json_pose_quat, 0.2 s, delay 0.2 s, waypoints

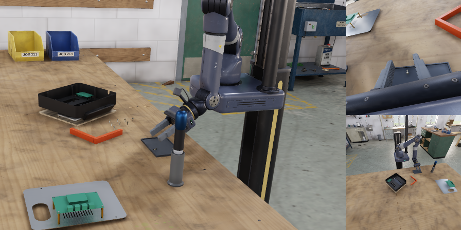R 442 276 57, 87 16 -47, 18 -98 0, 40. Base. Camera 1029 1664 664, -39 -86 -33, -92 39 8
{"arm": {"position": [0.442, 0.276, 0.057], "rotation": [0.047, -0.854, -0.074, -0.512], "gripper": 0.040}, "base": [0.000, 0.000, 0.000]}

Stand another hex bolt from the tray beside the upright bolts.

{"arm": {"position": [0.441, 0.276, 0.054], "rotation": [0.046, -0.855, -0.071, -0.512], "gripper": 0.032}}
